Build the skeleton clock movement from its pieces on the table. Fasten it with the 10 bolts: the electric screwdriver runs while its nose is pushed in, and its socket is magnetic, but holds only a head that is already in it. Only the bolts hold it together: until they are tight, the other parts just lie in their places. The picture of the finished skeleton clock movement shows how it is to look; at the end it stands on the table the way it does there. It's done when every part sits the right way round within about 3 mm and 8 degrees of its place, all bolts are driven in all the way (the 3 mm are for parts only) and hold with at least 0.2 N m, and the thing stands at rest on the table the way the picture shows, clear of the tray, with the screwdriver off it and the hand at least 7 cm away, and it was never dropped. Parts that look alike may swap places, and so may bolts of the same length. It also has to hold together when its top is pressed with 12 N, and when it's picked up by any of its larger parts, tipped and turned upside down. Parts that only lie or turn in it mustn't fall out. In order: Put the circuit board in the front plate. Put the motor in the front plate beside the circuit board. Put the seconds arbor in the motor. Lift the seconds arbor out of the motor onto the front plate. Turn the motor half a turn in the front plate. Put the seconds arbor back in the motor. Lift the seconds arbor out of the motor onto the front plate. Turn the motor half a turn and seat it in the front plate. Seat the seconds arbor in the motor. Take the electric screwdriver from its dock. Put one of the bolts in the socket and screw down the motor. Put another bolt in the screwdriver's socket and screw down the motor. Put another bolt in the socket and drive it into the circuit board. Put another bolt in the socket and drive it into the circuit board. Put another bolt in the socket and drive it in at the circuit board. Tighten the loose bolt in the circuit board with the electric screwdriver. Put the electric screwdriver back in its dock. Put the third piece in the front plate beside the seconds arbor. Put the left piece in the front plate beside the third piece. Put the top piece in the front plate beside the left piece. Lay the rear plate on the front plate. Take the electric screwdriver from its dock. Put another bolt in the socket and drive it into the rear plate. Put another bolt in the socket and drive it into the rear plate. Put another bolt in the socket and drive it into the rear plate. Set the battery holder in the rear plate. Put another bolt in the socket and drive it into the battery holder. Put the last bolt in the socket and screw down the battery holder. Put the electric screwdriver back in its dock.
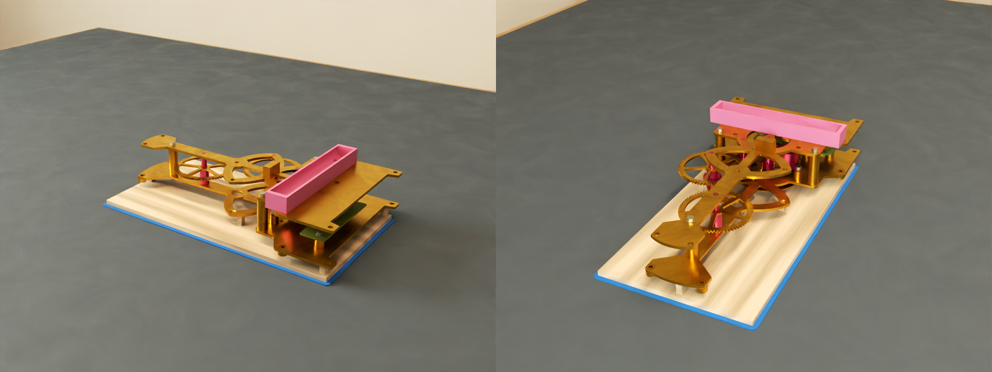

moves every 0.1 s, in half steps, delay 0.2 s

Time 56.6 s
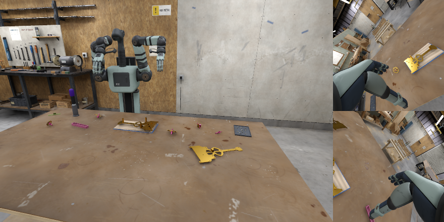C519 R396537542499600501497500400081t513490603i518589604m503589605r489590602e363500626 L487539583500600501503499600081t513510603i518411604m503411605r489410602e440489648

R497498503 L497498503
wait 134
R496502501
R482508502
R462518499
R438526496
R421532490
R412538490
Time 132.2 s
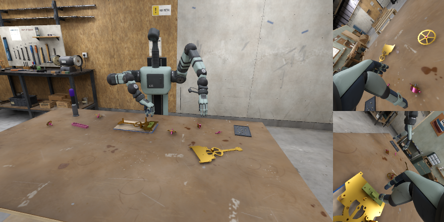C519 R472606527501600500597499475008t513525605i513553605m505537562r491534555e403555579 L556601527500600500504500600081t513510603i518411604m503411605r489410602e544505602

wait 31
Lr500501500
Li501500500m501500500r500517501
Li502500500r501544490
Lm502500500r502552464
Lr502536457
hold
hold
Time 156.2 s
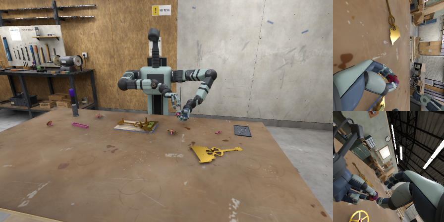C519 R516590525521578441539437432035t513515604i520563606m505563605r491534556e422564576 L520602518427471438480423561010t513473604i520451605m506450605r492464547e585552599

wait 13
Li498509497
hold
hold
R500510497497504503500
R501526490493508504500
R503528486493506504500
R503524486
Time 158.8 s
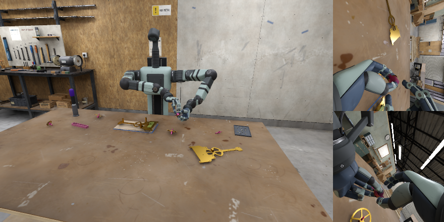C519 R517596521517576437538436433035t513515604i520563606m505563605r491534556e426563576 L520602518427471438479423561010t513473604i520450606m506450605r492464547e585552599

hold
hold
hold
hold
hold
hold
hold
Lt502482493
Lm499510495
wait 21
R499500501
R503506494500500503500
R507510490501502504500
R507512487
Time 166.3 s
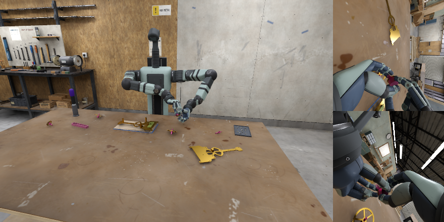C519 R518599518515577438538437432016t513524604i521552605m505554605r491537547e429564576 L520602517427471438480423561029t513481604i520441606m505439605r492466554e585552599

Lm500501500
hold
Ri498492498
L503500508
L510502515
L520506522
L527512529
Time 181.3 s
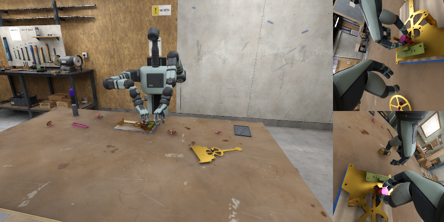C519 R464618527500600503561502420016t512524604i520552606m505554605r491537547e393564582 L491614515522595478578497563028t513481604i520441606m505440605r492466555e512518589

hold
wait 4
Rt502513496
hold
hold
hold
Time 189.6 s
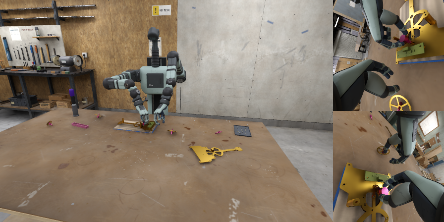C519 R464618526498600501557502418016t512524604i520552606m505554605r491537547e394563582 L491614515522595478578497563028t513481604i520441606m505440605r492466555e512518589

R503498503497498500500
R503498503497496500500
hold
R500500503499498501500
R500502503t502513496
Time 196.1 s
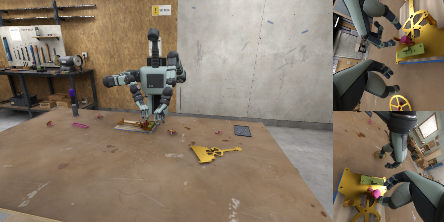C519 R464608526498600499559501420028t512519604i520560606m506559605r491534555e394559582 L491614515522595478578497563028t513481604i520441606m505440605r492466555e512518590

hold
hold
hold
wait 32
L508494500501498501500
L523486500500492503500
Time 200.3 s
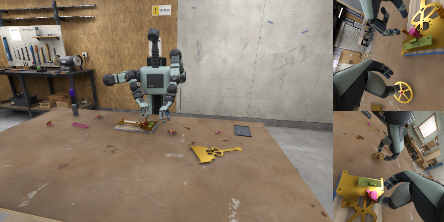C519 R464606526498600500559501420028t512519604i520560606m506559605r491534555e395557582 L506606513521596483564500577028t513481604i520441606m505440605r492466555e519513592

L590466493500464508500
L590470493500464508500
L592474494502464510500
L592478491502464510500
R500498503 L593482490502464510500
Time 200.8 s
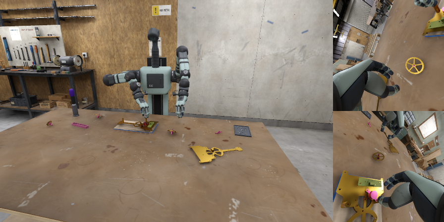C519 R464606526498600500559501420028t512519604i520560606m506559605r491534555e395557582 L530598510516598491535503594028t513481604i520441606m505440605r492466555e531509595

L593488492502462510500
L592492491502462510500
L593498490503464508500
L595502491503464508500
L593506492500462508500
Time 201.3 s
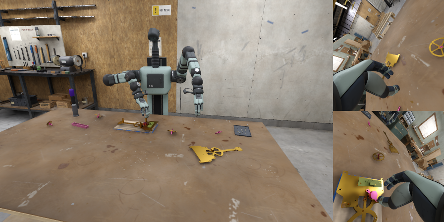C519 R464606527498600500559501420028t512519604i520560606m506559605r491534555e395557582 L555596507509600498501502600028t513481604i520441606m505440605r492466555e542511594

L593510490500462508500
L583514491500468508500
L566514494500474506500
L551512499501480504500
L537508499500486503500
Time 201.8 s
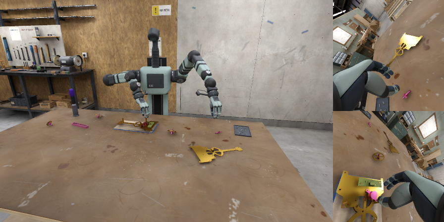C519 R465606526498600500559501420028t512519604i520560606m506559605r491534555e395557582 L576599504502600500473500596028t513481604i520441606m505440605r492466555e551518591

L524502501499490501500
hold
L500498503
hold
hold
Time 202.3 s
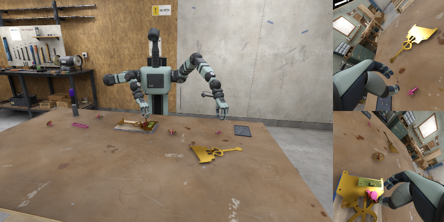C519 R464606526498600500559501420028t512519604i520560606m506559605r491534555e395557582 L582601504500600500465500594028t513481604i520441606m505440605r492466555e553521590

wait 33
Lt500501500i500498500
Lt500507501i499491501m499507497
Lt500517501i497481501m499520481
Lt500525500i495477499m499521468
Lt500522498i494480497m501512467
Lm501502479
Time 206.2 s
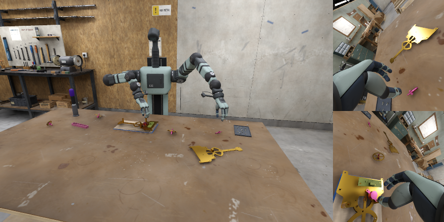C519 R464606526498600500559501420028t512519604i520560606m506559605r491534555e395557582 L581601504500600500465500594044t513497606i517422607m504460586r492466555e553521590

Lm501501492
Lm500501495
hold
Lt500501500
hold
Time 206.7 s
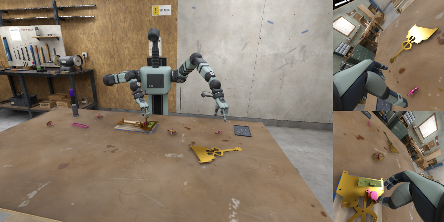C519 R464606526498600500559501420028t512519604i520560606m506559605r491534555e395557582 L581601504500600500465500594061t513510603i513411604m505463563r492466555e553521590

L497502503t500494501i500502500
L496514504501502496500t500490499i499505501
L493530504504504490500t500488495i499508500
L489548506507506484500t500491494i499509496
L485558507508508480500i500510491
L489552509505508483500i500509488
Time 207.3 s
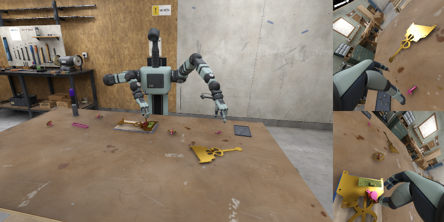C519 R465606527498600500559501420028t512519604i520560606m506559605r491534555e395557582 L580607505507600503468499595040t515495603i512421604m505463563r492466555e550524587

L496542510504506487500t495507494i501509491
L502530510i501509495
L503520508t494513499i501510499
L501510504t499517498i501510500
Lt499513500i500506500
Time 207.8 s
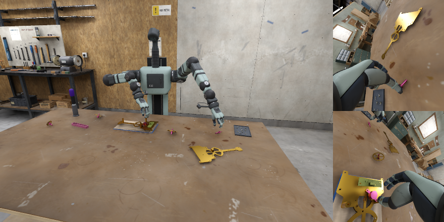C519 R464606526498600500559501420028t512519604i520560606m506559605r491534555e395557582 L580618506517598506472499596031t513493605i513437591m505463563r492466555e547528583

Lt500496499i500502499m500500499r500500499
Lt500482496i501505498m500500497r500500498
Lt501476494i502508496r500500497
Lt501483493i502508496m500500497
Lt501491494i501506498m500500497r500500498
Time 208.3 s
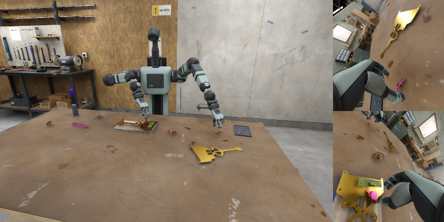C519 R464606526498600500559501420028t512519604i520560606m506559605r491534555e395557582 L580619506516598506472499596025t513491603i515445590m505463561r492466554e547529583

Lt500497495i500504500r500500498
Lt500499495i500503500m500500497r500500498
Lt500497495i500505500r500500498
Lt500503497i499494504m500500502r500500502
Lt501498498r500500505
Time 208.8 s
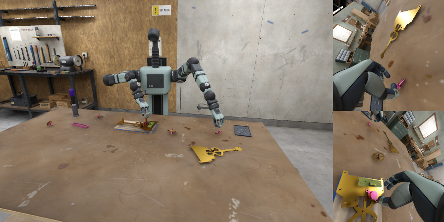C519 R464606526498600500559501420028t512519604i520560606m506559605r491534555e395557582 L580619506516598506472499596007t514478593i516453588m505463556r492466551e547529583

hold
Lm500500502
L501510504499500499500m500500504
L507526507499500496500
L510536507
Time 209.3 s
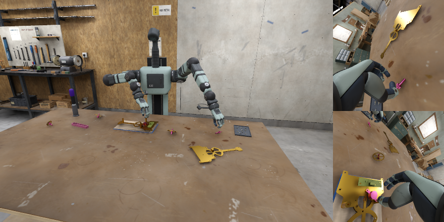C519 R464606526498600500559501420028t512519604i520560606m506559605r491534555e395557582 L580619506516598506472499596008t515476591i515447592m505464559r492466555e547529583

L507532504
L503520503
hold
hold
hold
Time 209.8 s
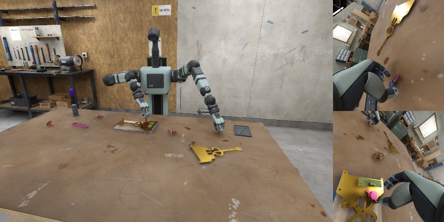C519 R464606526498600500559501420028t512519604i520560606m506559605r491534555e395557582 L582626507518598505472500596008t515476591i515446592m505463562r492466555e548534581

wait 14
L500500503
L500508503500498500500
L501520504501498501500
L499518504
hold
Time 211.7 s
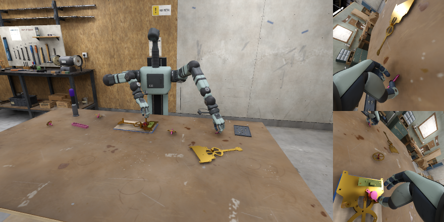C519 R464606527498600500559501420028t512519604i520560606m506559605r491534555e395557582 L582628507518598506471500596008t515476591i515446592m505463562r492466555e548535581

L500498503
hold
hold
L499498501
L499498499
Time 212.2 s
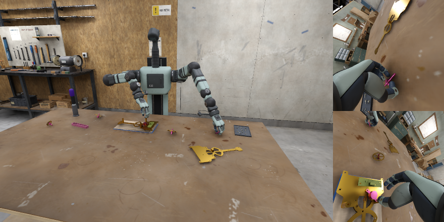C519 R464606526498600500559501420028t512519604i520560606m506559605r491534555e395557582 L582630507517598506471499596008t515476591i515446592m505463562r492466555e549536580

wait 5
Lt500498500i500502500
Lt500495500i500505500
Li500505500
Li501505500
Li501505500
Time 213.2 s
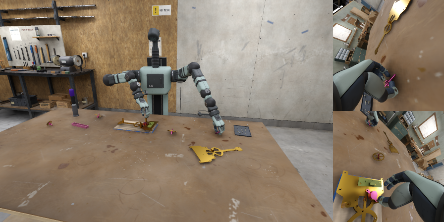C519 R464606526498600500559501420028t512519604i520560606m506559605r491534555e395557582 L582630507517598506471499596004t515473591i515449592m505464562r492466555e548536580

Lt500498500i501505500
Lt500497499i501505499
Lt500500499i500501499
Lt500497498i500503498m500500498r500500498
Lm500500497
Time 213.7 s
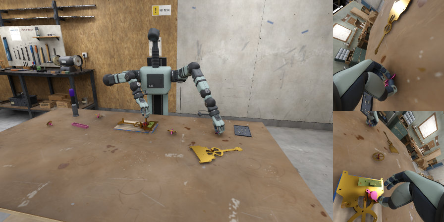C519 R464606526498600500559501420028t512519604i520560606m506559605r491534555e395557582 L582630507517598506471499596000t515470591i516455592m505463562r492466555e548536580

Lt500496498i500504498r500500497
Lm500500497
Lr500500498
Lm500500497r500500498
hold
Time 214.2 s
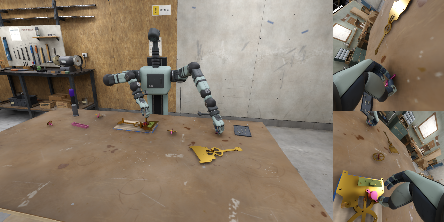C519 R464606526498600500559501420028t512519604i520560606m506559605r491534555e395557582 L582630507517598506471499596000t514470590i516456592m505463557r492466551e548536580

Lm500500498r500499498
L500494503
L500486503
L500476503r500499499
L499468501
L499466501t501497499
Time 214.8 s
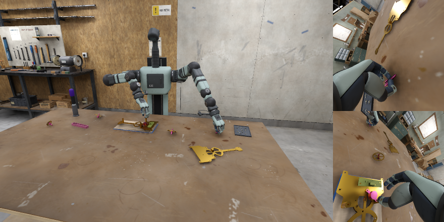C519 R464606526498600500559501420028t512519604i520560606m506559605r491534555e395557582 L582628507517598506471499596000t514470590i516456592m505463555r492465549e548535581

L500466500
L500468500
L499472501
L497482503
L499490501
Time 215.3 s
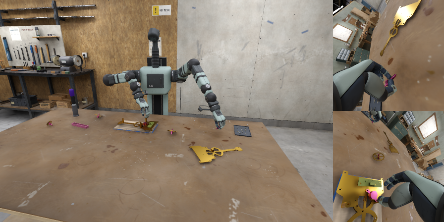C519 R464606526498600500559501420028t512519604i520560606m506559605r491534555e395557582 L583619507517598506471499596000t515470590i516456592m505463555r492465548e548530583

hold
hold
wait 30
Rt500499500i500502500m500499499
Rt500491501i498510501m499490493
Rt500481501i496521500m499482480
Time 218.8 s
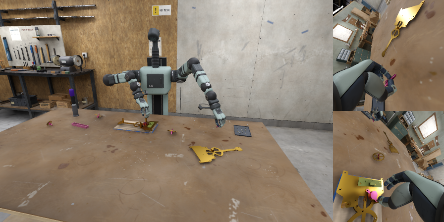C519 R464606526498600500559501420029t512519604i520560606m506559605r491534555e395557582 L583618507517598506471499596000t515470590i516456592m505463555r492465548e548529583

Rt501475499i495523498m500480467
Rt500479498i497518498m499489468
Rt500488498i498510498m500496482
Ri497504499m501499492
Rm501500496
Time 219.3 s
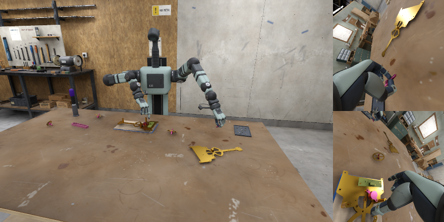C519 R464606526498600500559501420060t512491604i515588604m504537566r491534555e395557582 L583618507517598506471499596000t515470590i516456592m505463555r492465548e548529583

hold
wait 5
Rt500501500i500499500 L497498503
R504496504501500496500t500504501i500496501 L490496507500500503500
R513492507503498491500t500507501i500493501 L482492513500500508500
R520488511503496489500t500509497i500491496 L471488522502500516500
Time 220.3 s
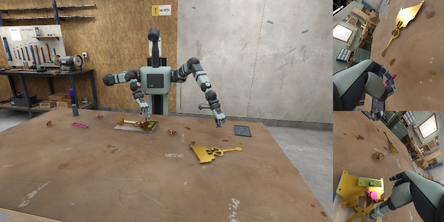C519 R465606526498600500559501420059t512491603i513588604m505537563r491534555e394557582 L582619507517598506471499596000t515470590i516456592m505463555r492465548e548528584

R529484514505494486500t500511492i500490492 L464488529503500523500
R536480515507492481500t500510488i500490488 L453486535503502528500
R544476518507492476500t500510489i500491490e506518497 L441484538505502532500
R551474519508490472500t501510493i501491494 L430480541506500537500
R558474520509488470500t501511497i501491498 L423476545506500539500
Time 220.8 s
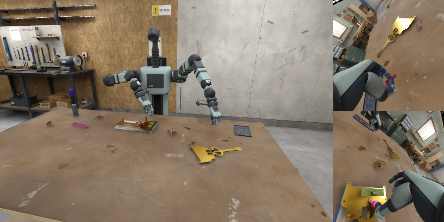C519 R473602529511599504563496423035t513506595i513571595m505537563r491534555e395559581 L572616514498600509473491596000t515470590i516456592m505463555r492465548e552521590

R560470519509488470500t501510499i501490500 L422476550507502542500
R561466520511490469500t501510500i501490501 L423476551505502544500
R563464519511490469500i501495500e523526494 L426476551507502542500
R563466519509488470500t500501500i500500499 L427474550507500542500
R561468517509488470500t499497499i500496498m500500499r500500499 L425474550507500542500
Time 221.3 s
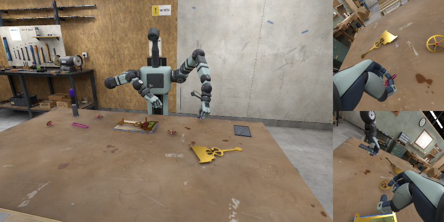C519 R490594534537591515568484428013t514522591i514557592m505537563r491534555e399564580 L551610527462591515480476595000t515470590i516456592m505463555r492465548e562514600

R560470516511490469500t500500498i501493498m500500497r500500497 L422476550507502542500
R554476516508490472500t500504498i501490497 L430480547505502538500
R548486519507492476500t501506498i501493498m500500497r500500498 L439482541505502535500
R539500518504496484500t501505499m500500497r500500498 L448486534505500530500
R527516515501498493500t501499501i499507503m500500502r500500503e521526501 L457490528503500523500t500497499
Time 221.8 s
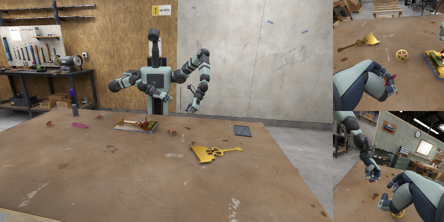C519 R508586539559576528569470434005t514525589i516547589m505537559r491534553e406570578 L529603541429568521493464593000t515470590i516456592m505463555r492465548e572515608

R519518512t500498502m500500502 L465492522502500518500
R511516508m500501503 L471494516502502516500
R506510506m500500502 L482498510
L493498504500500503500i501504498
hold
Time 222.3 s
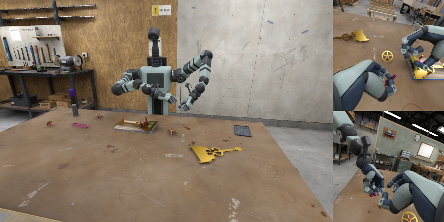C519 R514590541561573529569469434008t515525590i515554591m506537561r491534555e409575579 L521601546420555522499462592000t515470590i516456592m505463555r492465548e576518609

hold
hold
hold
hold
hold
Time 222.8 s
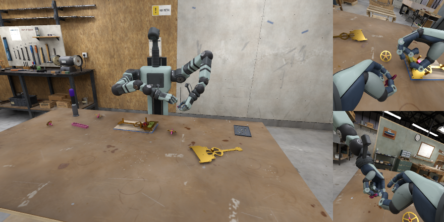C519 R514590541561573529569469434008t515525590i515554591m506537562r491534556e409575579 L520601546419555522499462592000t515470590i516456592m505463555r492465548e576518609

hold
hold
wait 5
Lt501497499
hold
hold
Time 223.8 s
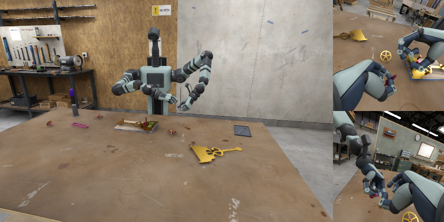C519 R514590541561574529569469434008t515525590i515554591m506537562r491534556e409575579 L521601546419555522499462592000t515470590i516456592m505463555r492465548e576518609

hold
hold
hold
hold
hold
hold
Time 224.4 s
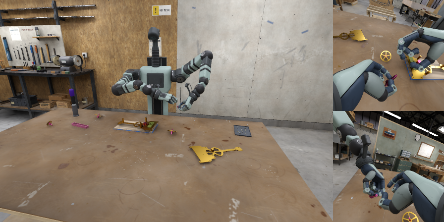C519 R514590541561574529569469434008t515525590i515554591m506537562r491534556e409575579 L521601546419555522499462592000t515470590i516456592m505463555r492465548e576518609

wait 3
R503508508499502499500
R510522515496506496500
R513526515496506496500
R513520512497502497500
R510512507
